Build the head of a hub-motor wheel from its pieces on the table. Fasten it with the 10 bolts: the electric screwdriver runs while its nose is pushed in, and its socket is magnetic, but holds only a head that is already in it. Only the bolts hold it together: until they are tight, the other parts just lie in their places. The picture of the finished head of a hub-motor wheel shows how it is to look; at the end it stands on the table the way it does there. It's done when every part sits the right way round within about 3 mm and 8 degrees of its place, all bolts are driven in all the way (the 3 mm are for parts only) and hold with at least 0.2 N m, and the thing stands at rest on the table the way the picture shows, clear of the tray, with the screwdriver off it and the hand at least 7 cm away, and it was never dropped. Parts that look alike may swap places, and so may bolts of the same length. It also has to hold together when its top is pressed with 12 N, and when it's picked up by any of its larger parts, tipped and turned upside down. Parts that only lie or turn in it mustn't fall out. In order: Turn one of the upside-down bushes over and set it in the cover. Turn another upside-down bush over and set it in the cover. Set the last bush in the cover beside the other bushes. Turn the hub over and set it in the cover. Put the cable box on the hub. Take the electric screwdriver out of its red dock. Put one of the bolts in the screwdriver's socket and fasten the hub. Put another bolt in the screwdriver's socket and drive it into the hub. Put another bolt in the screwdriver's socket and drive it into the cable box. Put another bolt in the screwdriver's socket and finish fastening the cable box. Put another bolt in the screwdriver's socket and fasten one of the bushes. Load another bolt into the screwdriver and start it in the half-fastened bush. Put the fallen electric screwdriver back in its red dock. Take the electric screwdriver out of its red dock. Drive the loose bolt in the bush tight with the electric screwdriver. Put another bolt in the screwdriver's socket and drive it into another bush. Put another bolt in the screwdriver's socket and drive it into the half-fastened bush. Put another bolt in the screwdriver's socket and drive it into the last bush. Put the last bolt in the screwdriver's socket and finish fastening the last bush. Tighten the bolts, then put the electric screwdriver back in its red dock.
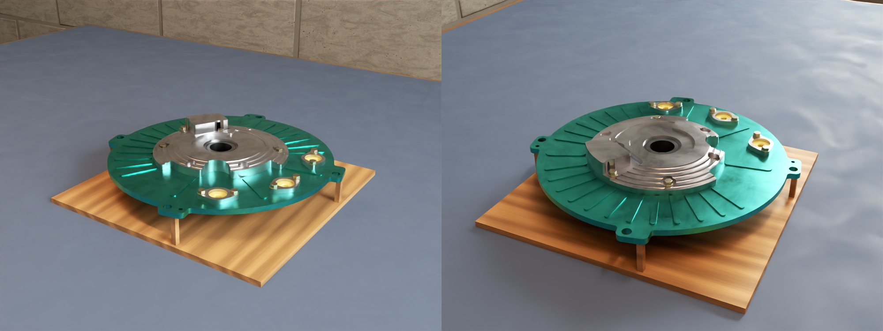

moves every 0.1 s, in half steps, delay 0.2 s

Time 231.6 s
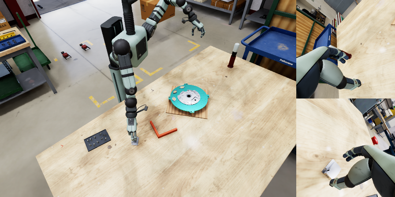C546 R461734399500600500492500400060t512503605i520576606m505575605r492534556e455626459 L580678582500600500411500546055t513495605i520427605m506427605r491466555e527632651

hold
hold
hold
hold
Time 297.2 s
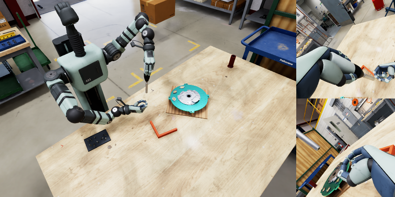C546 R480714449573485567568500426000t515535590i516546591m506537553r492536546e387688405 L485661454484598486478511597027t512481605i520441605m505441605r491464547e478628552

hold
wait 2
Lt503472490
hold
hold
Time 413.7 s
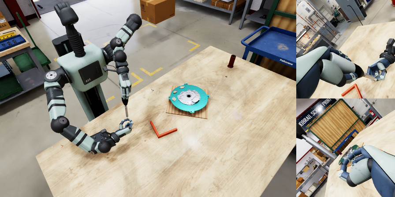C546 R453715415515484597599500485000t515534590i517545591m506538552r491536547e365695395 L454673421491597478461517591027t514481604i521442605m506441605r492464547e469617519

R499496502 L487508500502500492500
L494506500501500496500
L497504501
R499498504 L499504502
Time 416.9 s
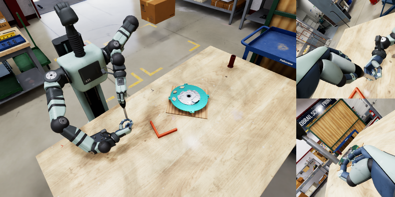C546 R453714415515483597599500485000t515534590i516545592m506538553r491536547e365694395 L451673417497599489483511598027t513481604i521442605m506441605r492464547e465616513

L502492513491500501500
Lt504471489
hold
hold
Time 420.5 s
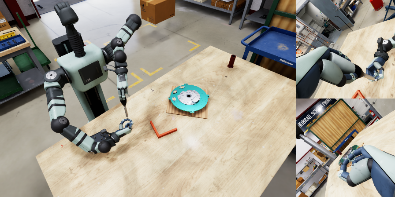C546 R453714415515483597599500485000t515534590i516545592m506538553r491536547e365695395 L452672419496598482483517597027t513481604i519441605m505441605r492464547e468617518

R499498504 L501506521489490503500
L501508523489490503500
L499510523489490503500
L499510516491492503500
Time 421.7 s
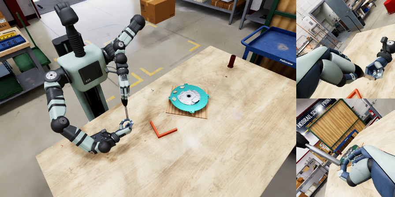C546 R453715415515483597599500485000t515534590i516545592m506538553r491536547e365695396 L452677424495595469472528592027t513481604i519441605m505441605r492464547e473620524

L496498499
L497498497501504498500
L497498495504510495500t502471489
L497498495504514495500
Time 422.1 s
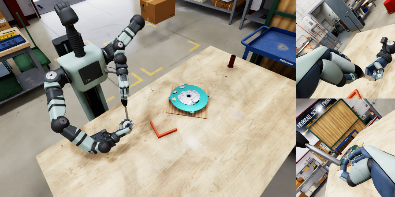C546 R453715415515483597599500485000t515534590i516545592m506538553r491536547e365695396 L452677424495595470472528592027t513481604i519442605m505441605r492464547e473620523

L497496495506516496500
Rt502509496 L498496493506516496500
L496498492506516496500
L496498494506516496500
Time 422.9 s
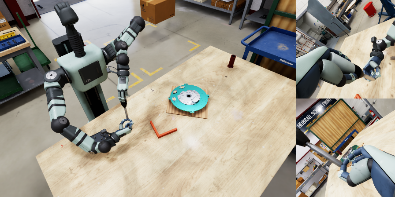C546 R453715415515483597599500485000t515534590i516545592m506538553r491536547e365695395 L451677420496598481498519598027t513481604i519442605m505440605r492464547e473621520

L500496500
Li499514496
hold
hold
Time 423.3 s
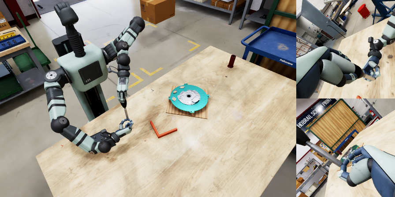C546 R453714415515483597599500485000t515534590i516545591m506538553r491536547e365695395 L451677420496598483502517599027t513480604i520442605m505440605r492464547e473621519

hold
hold
hold
L497496503
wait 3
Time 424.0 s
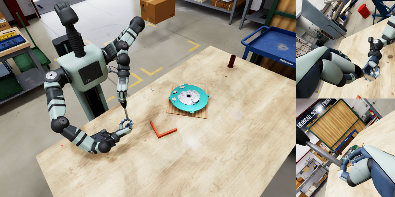C546 R453714415515483597599500485000t515534590i516545591m506538553r491536547e365695395 L451676420496598483502517598027t512480604i520442605m505440605r492464547e473621519

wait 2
L499494504497500501500
L498492506
L499488508496500501500
L501482511494500500500
L501470515493500502500
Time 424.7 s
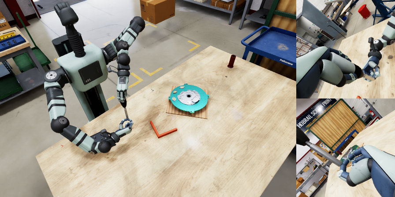C546 R453714415515483597599500485000t516534591i516545591m506538553r491536547e365694395 L451676420496598482502519598027t512480604i520442605m505440606r492464547e473621520

Rt500511493i501492496 L501462521491502501500t504472489
L502458526491502501500
L499500502500500500500
Ri501491495
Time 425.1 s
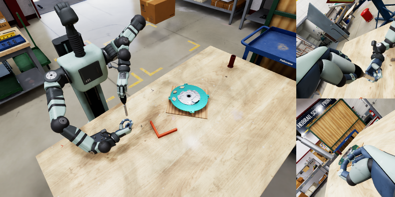C546 R453715415515484597599500485000t516536590i517543590m506538553r491536547e365694395 L452670423495597476503524597027t512480604i520442605m505440605r492464547e474621525

hold
hold
hold
hold
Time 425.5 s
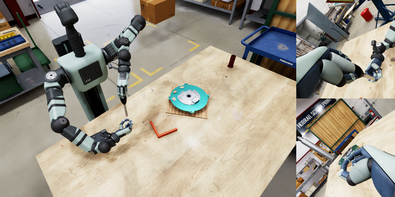C546 R453715415515483597599500485000t516536590i516543590m506538553r491536547e365695395 L452671422495597477502523597027t513480604i520442605m505440605r492464547e474621525

hold
hold
hold
Lm500515494
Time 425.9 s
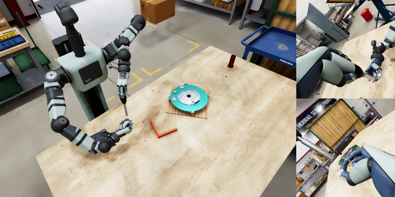C546 R453714415515484597599500485000t516536590i516543590m506538553r491536547e365695395 L452671423495597477502523597027t513480604i520442605m505440605r492464547e474621525

hold
hold
L497496501
hold
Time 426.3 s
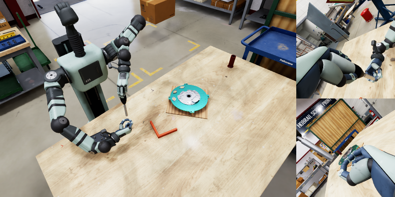C546 R453714415515483597599500485000t516536590i516543590m506538553r491536547e365695395 L452671423495597477502523597027t513480604i521442605m506440605r492464547e474621525

hold
hold
hold
hold
Lt504471489
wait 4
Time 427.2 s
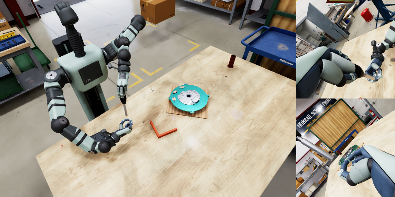C546 R453714415515484597599500485000t516536590i516543590m506538553r491536547e365695395 L452671422495597477502523597027t513480604i521442605m506440605r492464547e474621524

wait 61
Li497515495
hold
hold
Li498514496
hold
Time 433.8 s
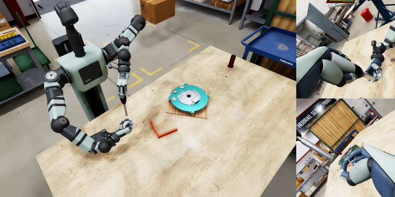C546 R453714415515484597599500485000t516536590i516543590m506538553r491536547e365695395 L452671422495597477502523597027t514481604i520442605m506441605r492464547e474621524

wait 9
Lt502472489
hold
hold
hold
hold
Lt501472489
hold
hold
hold
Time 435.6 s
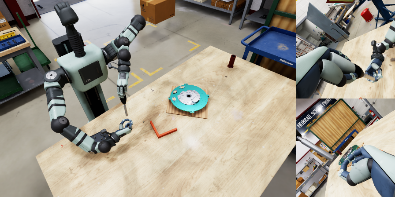C546 R453714415515484597599500485000t516536590i516543590m506538553r491536547e365695395 L452671422495597477502523597027t514481604i519441605m506441605r492464547e474621524

hold
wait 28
Lm499515494 B499504500
B497515500
B493530500
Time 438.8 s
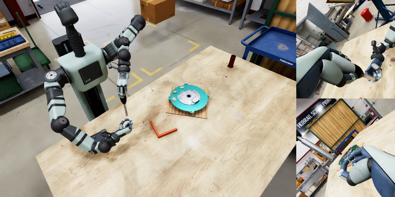C546 R453714415515483597599500485000t516536590i516543590m506538553r491536547e366695396 L452671422495597477502523597027t513481604i519441605m506440605r492464547e474621525

Lt501472490 B490542500
B489551500
B488555500
B488554499
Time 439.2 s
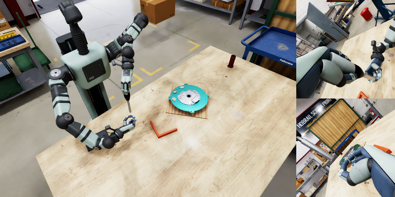C546 R459715424515483597599500485000t516536590i516543590m506538553r491536547e372694405 L458671431495597478503523597027t513481604i520441605m506440605r492464547e481621535

B489549499
Li499513496 B491540500
B494527500
Lt503472489 B498512500
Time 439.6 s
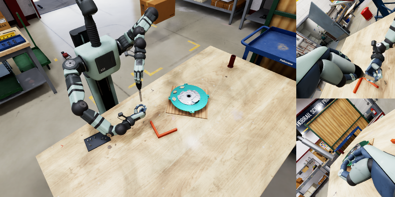C546 R476714446515484597599500485000t516536590i516543590m506538553r491536547e389695428 L474671454495597477503523597027t512481604i520442605m505440605r492464547e498621557

hold
hold
hold
Lt504472490
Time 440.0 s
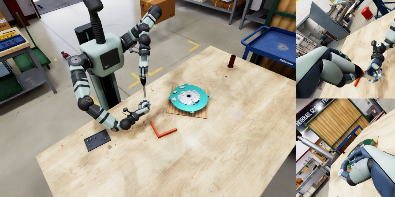C546 R479714450515484597599500485000t516536590i516543590m506538553r491536547e391695431 L477671458495597477503523597027t512481604i521442605m505441605r492464547e500621559

hold
hold
hold
hold
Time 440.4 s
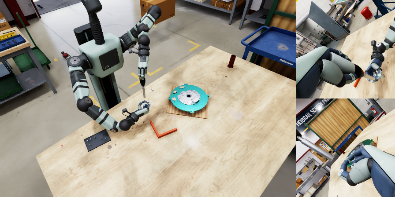C546 R478714450515484597599500485000t516536590i516543590m506538553r491536547e391694430 L477671457495597477503523597027t513481604i521442605m506441605r492464547e500621559

hold
hold
hold
R497498501498500499500t500509494i501492495m500500501 L499496504
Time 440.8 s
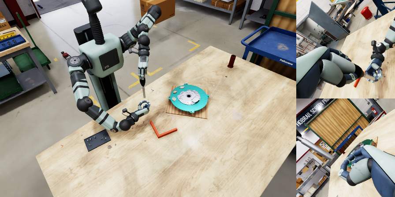C546 R478715450515483597599500485000t516536590i516543590m506538553r491536547e391695430 L477671457495597477503523597027t513481604i521442605m506441605r492464547e500621559

R497498497496502501500t500503497i501498498m500499504r500499503 L499492504
R496498492491502501500t499495500i499505501m499498506r500498507 L504488506
R495496490484504503500t498492501i498508501m499500505r500499506 L512484508500500500500
R494496487480506504500t499493501m500500505r500500505 L522484511502500501500
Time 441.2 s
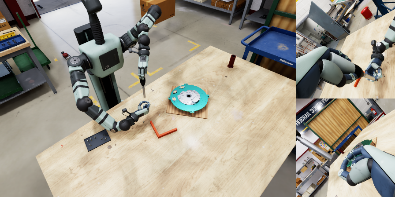C546 R478715449516486598599500484000t516536590i517543590m506537555r491535548e391694430 L477671457495597477503523597027t513481604i521442605m506441605r492464547e500621559

R493496483475506505500m500500504r500500503 L532488512t504471489i497513496
R493496483470508507500 L542492514503500499500
R492496485466508508500 L549496516504500499500
R493498489466508508500m500500501 L554498515506500502500
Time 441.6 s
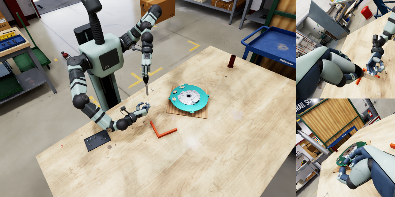C546 R477715445520503598598500480002t515528591i515551592m505536561r491534555e389685427 L483668459495598478503522598027t513481604i520442605m505441605r492464547e500621562

R492498491466510508500 L556502516
R494498492467510510500 L556504516504500499500
R494498492467508510500 L558506515504500499500
R496496492467508510500 L559506513504500499500
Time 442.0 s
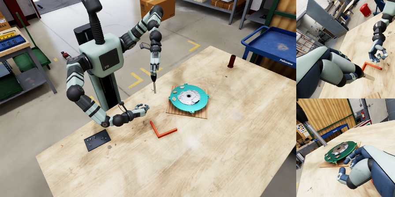C546 R476716442526529592596500472003t515528591i515551592m505536562r491534555e387668426 L495669462494598482502518598027t514481604i519442605m505441605r492464547e503624565

R496496492467508510500 L559506513504500499500t502471489
R496498494468508513500 L556504514504500499500
R495500496468508513500 L554502515504500499500
R495500496467508512500 L554502514504500501500
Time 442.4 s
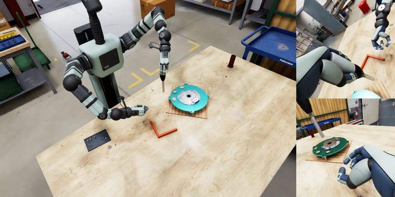C546 R476717439529552580594500466003t515528591i515551592m505536562r491534555e388652429 L509671465494599486503514599027t514481604i519442605m505441605r492464547e505626566

R496500494467510512500 L554504514506498502500
R496500494468510515500 L556506514506498500500
R496502494468508515500 L556504516504500499500
R496504494468508515500 L556502516504500499500
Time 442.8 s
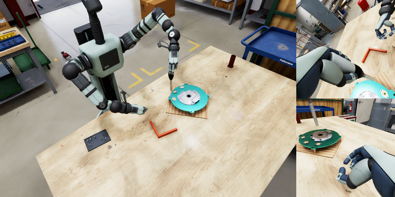C546 R475718437527573563591500459003t515528591i515551592m505536562r491534555e390639436 L521673468493599490502510599027t514481604i519442605m505441605r492464547e506627565

R495506496470508515500 L554502514504500499500t501471489
R494506494472510516500 L553506511504500499500
R494508494472510516500 L555510512504500499500
R496510494470508515500 L555510512504500499500
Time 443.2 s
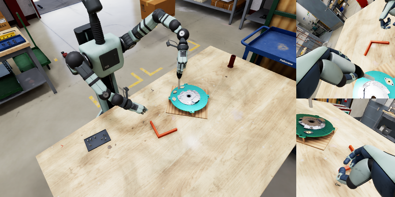C546 R474720435520590539588501453003t515528591i515551592m505536562r491534555e397627448 L536674471493600494502507600027t513481604i519442605m505441605r492464547e507629561

R497514495469508517500 L551506512504500499500
R496518494471508518500 L544506512
R495524496474508517500 L533508509502500501500
R494528498477508513500 L524506504502500501500
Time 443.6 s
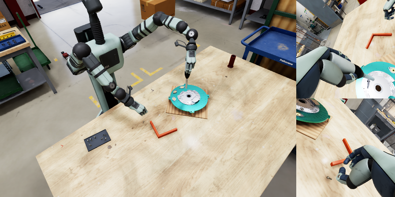C546 R473724432510598517585501447003t515528591i515551592m505536562r491534555e406623459 L548677474493600497502503600027t513481604i519442605m505441605r492464547e508631555

R496530499481506513500 L514504502503500499500i499513496
R499526497486504510500 L506500502
R499520497490504505500e520518504
R496514501495502503500
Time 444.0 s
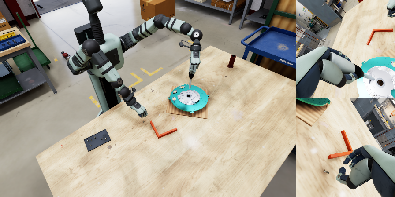C546 R472730431501600503582501443003t515528591i515551592m505536562r491534555e413624465 L552679475493600498503502600027t513481604i520442605m505441605r492464547e508633552

hold
hold
hold
Lt503472489
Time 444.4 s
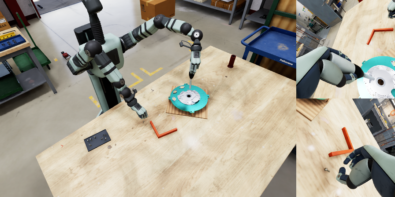C546 R472732431499600500582501442003t515528591i515551592m505536562r491534555e415626466 L553679475493600498502502600027t512481604i520442605m505441605r492464547e508634552

hold
hold
Lt504472490
hold
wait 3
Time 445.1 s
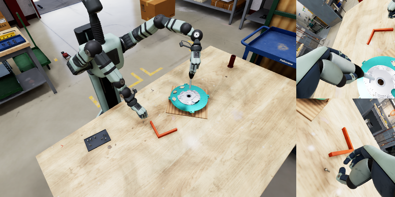C546 R472732431499600500582501442003t515528591i515551592m505536562r491534555e415626466 L553679475493600498502502600027t513481604i520442605m505441605r492464547e508634552

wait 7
R498500499
R498506499
R497516501
R499528502
R500536500
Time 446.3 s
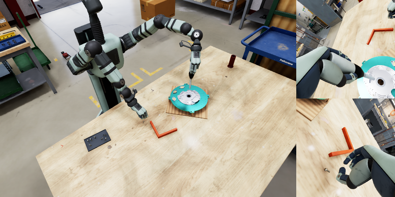C546 R472733431499600500582501442003t515528591i515551592m505536562r491534555e416627465 L553679475493600498502502600027t513481604i520442605m505441605r492464547e508634552

R501534498
R498528499
R495522503
R495512503
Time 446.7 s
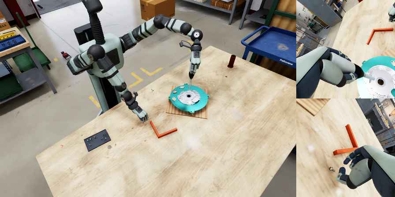C546 R473740431499600500582501442003t515528591i515551592m505536562r491534555e419632463 L553679475493600498502502600027t513481604i520442605m505441605r492464547e508634552

Lt502472489
hold
hold
hold
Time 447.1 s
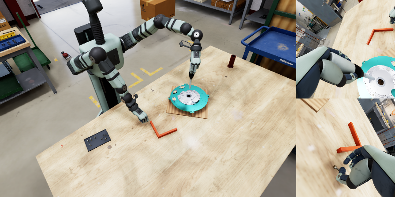C546 R473743431499600500582501442003t515528591i515551592m505536562r491534555e420634462 L553679475493600498502502600027t513481604i520442605m505441605r492464547e508634552

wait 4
Lt503472490
R497500501
R497504501
R497510501
R498516499
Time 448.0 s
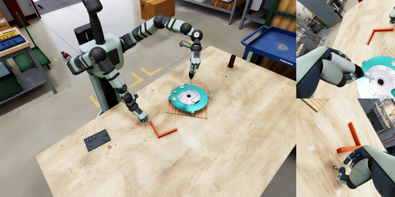C546 R473744431499600500582501442003t515528591i515551592m505536562r491534555e420634462 L553679475493600498502502600027t513481604i520442605m505441605r492464547e508634552

R497520501e502520480
R496518501
R496516501e498518480
R497510501
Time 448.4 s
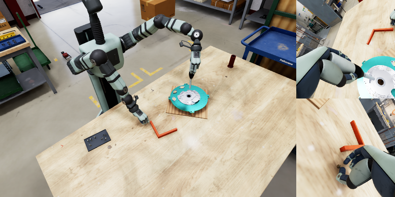C546 R473747431499600500582501442003t515528591i515551592m505536562r491534555e421637460 L553679475493600498502502600027t513481604i520442605m505441605r492464547e508633552

R497506501
hold
hold
hold
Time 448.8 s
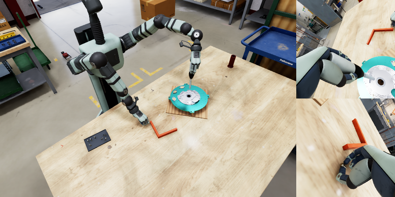C546 R473750431499600500582501442003t515528591i515551591m505536562r491534555e420639458 L553679475493600498502502600027t513481604i520442605m505441605r492464547e508633552

hold
Ri499500501
hold
R497500501t500503499i500498499m500500499
Rt501506498i501495498m500500497r500500497
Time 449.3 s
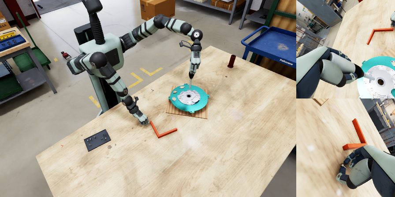C546 R473750431499600500582501442003t515528591i515551591m505536562r491534555e420639458 L553679475493600498502502600027t513481604i520442605m505441605r492464547e508633552

Rt501507497i501494497
Rm500500497
Rt500503499i500497499m500500497r500500498
Ri500498500r500500498
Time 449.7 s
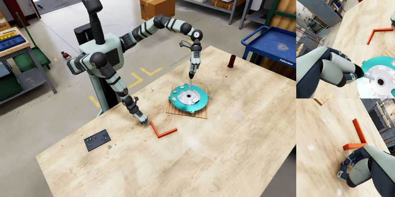C546 R473750431499600500582501442000t515533589i516547590m505536560r491534553e420639458 L553679475493600498502502600027t513481604i520442605m505441605r492464547e508633552

R497500501t500501500i500499500m500500497r500500498
Ri500499500r500500498
Rt500500501i500500501m500501498r500501498
Rt500499501m500501500r500501500
